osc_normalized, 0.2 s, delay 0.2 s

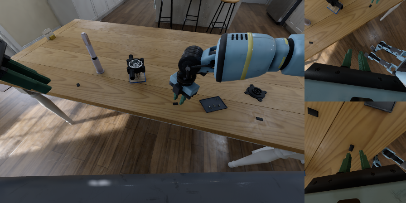R 525 -131 817, 0 1 -100, -78 -62 0, 26. L 404 256 1049, 21 -37 -91, -87 -50 0, 20. Base. Head -1 54. Camera 205 -1 1246, 59 -1 -81, -2 -100 0

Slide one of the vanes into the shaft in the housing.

[0.024, -0.028, -0.043, -0.026, -0.019, -0.328, 0.53, 0.000, 0.000, 0.000, 0.000, 0.000, 0.000, 0.63, 0.000, 0.000, 0.000, 0.000, 0.000]
